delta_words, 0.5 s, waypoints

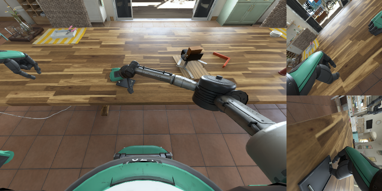R -162 484 439, -4 83 56, -100 1 -8, 7, tips 15 31 124, 16 63 126, 7 43 74, -10 40 66, -21 39 59. L -494 313 319, -1 100 0, -15 0 -99, 9, tips 15 -30 125, 15 -64 126, 6 -44 74, -10 -40 66, -21 -39 60. Base. Head -1 49. Camera 506, 0 84 54, 100 0 0

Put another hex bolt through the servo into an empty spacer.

R right 10 down 2 near 4 ccw 9 open 1t500500500i500500500m500500500r500500500l500500500 L right 0 open 1t500501500i500500500m500500500r500500500l500500500 B500500500
